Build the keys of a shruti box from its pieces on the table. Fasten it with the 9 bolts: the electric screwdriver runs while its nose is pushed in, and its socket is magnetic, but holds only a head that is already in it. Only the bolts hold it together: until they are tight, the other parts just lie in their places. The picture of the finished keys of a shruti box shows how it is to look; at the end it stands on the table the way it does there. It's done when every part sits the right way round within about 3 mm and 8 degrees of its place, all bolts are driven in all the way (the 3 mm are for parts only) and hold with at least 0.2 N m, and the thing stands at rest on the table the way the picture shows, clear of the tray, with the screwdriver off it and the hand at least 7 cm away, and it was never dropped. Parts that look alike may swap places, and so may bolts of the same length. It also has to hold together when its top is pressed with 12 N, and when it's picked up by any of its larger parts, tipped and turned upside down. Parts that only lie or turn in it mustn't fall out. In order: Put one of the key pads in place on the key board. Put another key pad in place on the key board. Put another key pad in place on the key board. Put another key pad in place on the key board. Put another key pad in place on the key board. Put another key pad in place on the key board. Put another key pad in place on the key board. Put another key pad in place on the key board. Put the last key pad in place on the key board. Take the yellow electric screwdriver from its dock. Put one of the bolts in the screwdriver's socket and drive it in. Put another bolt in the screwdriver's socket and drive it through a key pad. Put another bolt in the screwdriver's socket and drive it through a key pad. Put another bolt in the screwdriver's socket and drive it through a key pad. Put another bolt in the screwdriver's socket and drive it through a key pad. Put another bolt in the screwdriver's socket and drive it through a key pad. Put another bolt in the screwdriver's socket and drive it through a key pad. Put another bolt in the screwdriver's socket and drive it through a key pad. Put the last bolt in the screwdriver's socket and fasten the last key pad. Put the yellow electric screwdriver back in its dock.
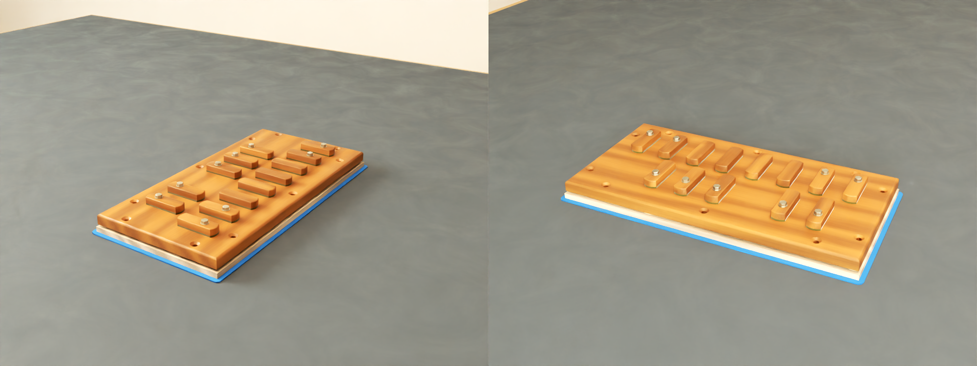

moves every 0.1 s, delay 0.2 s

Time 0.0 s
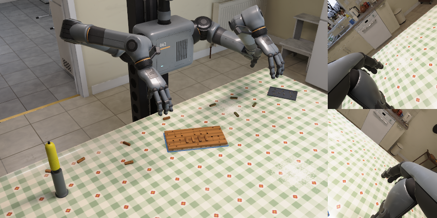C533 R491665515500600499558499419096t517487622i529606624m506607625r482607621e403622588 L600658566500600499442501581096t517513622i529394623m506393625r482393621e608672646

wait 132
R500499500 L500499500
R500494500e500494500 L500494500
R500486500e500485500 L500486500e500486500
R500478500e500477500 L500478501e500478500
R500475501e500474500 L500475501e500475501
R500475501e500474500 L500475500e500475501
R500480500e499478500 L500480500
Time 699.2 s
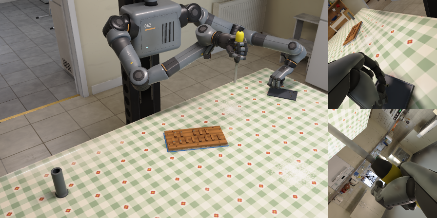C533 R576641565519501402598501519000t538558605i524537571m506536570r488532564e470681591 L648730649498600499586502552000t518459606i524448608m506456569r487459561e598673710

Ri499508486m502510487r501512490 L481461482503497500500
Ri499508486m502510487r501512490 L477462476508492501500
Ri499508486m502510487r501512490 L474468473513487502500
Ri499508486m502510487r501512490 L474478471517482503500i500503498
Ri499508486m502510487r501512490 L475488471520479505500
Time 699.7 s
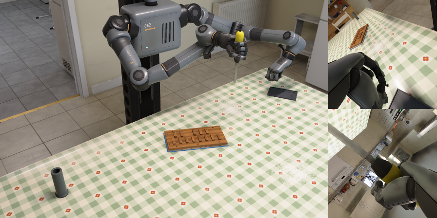C533 R576640565519501402598501519000t538558605i524537571m506536570r488532564e470681591 L639713640498600508581497559000t518459606i524448608m506456569r487459561e599670711

Ri499508486m502510487r501512490 L476496471521478507500e506491476
Ri499508486m502510487r501512490 L478500473521477508500
Ri499508486m502510487r501512490 L481501475520477510500
Ri499508486m502510487r501512490 L481502475518477512500e498499471
Ri499508486m502510487r501512490 L481501475517477513500
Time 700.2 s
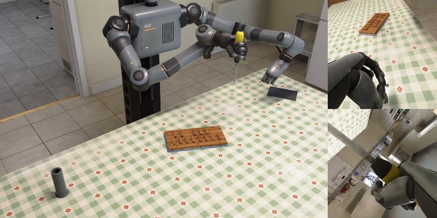C533 R576641565519501402598501519000t538558605i524537571m506536570r488532564e470681591 L625708627477589540555478581000t518459606i524448608m506456569r487459561e601668697

Ri499508486m502510487r501512490 L481501476517477514500
Ri499508486m502510487r501512490 L480502478516478516500
Ri499508486m502510487r501512490 L481502479514478517500
Ri499508486m502510487r501512490 L481501478512477518500
Ri499508486m502510487r501512490 L479501478510477519500
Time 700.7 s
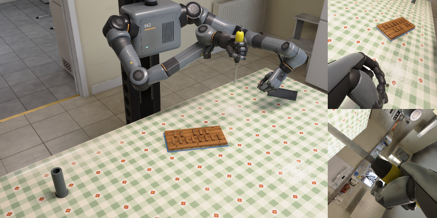C533 R576641565519501402598501519000t538558605i524537571m506536570r488532564e470681591 L613709616437562547527461588000t518459606i524448608m506456569r487459561e599669684

Ri499508486m502510487r501512490 L478502479509477520500
Ri499508486m502510487r501512490 L479503480508477520500
Ri499508486m502510487r501512490 L479503480506477521500
Ri499508486m502510487r501512490 L479502481504477522500
Ri499508486m502510487r501512491 L478501481501477522500
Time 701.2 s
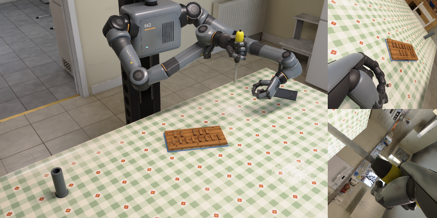C533 R576641565519501402598501519000t538558605i524537571m506536570r488532564e470680591 L600708603406526521506450587000t518459606i524448608m506456569r487459561e594678686

Ri499508486m502510487r501512491 L477501480499477522500t500498500
Ri499507486m502510487r501512490 L473502478498479521500
Ri499507486m502510487r501511490 L469504476497481519500
Ri499507486m502510487r501511490 L467505477498486513500
Ri499508486m502510487r501511490 L467506479499492507500i500503498
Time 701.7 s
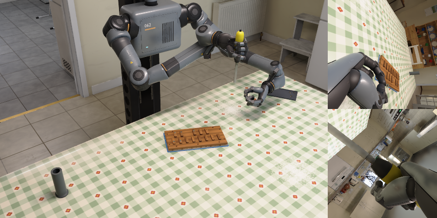C533 R576641565519501402598501519000t538558605i524536571m506536570r488532564e470680591 L586708590403486483492449586000t517459607i524448608m506456569r487459561e584693696

Ri499508486m502510487r501512490 L469505482499496503500
Ri499508486m502510487r501512490 L472505485
Ri499508486m502510487r501512490 L481503491
Ri499508486m502510487r501512490 L492501497
Ri499508486m502510487r501512490
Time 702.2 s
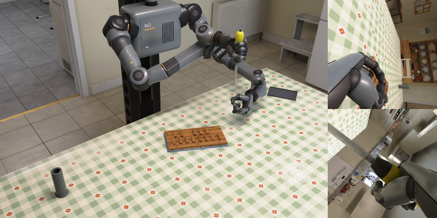C533 R576641565519501402598501519000t538558605i524537571m506536570r488532564e470680591 L570710580407475473488449585000t517459607i524448608m506456569r487459561e577699696

Ri499508486m502510487r501512490
Ri499508486m502510487r501512490
Ri499508486m502510487r501512490 Lt501498500
Ri499508486m502510487r501512490
Ri499508486m502510487r501512490
Ri499508486m502510487r501512490 Li500504498
Ri499507486m502510487r501512490
